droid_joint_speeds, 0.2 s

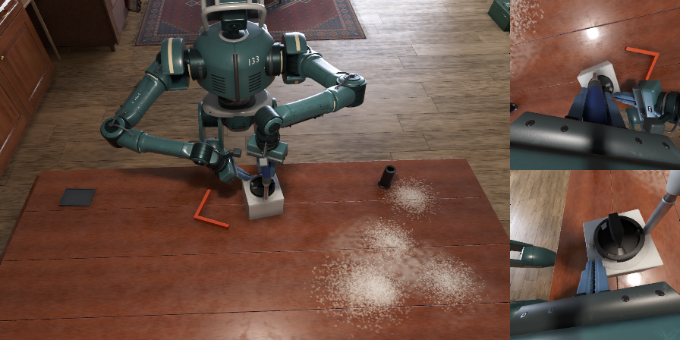R joints 70 38 -84 111 -85 52 -34, 380 11 110, -10 66 -75, 99 15 0, 4. L joints 103 24 -91 89 -78 95 39, 475 74 249, 0 0 -100, -44 -90 0, 29. Torso joints 346. Base. Camera 1198 -12 1121, -64 4 -77, 8 100 -1

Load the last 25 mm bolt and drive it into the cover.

[-0.06, -0.02, -0.03, -0.06, -0.03, -0.04, -0.06, 0.94, -0.02, 0.00, -0.01, -0.02, -0.01, -0.01, -0.01, 1.00, -0.001, 0.000, 0.000, 0.00]
